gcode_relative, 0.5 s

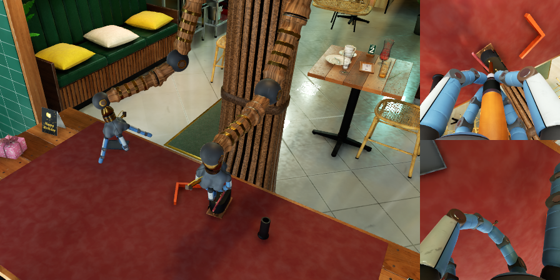R 516 -396 94, -11 33 -94, 52 82 23, 0, tips 0 -7 162, 138 0 164, 0 8 162, -136 0 166. L 620 179 207, -37 -13 -92, 33 -94 0, 24, tips 0 25 178, 20 -1 177, -3 -19 178, -23 -3 178. Base. Camera 1623 720 1267, -70 -40 -58, -52 85 4

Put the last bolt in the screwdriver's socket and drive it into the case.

T1 G91 G1 X46.6 Y98.0 Z26.0 A10.0 B9.2 C-17.9 S0.0
T2 G91 G1 X-15.6 Y-60.4 Z40.5 A-15.9 B-0.3 C20.7 S9.6
T2 M100 (middle) 0.9 0.0 0.0
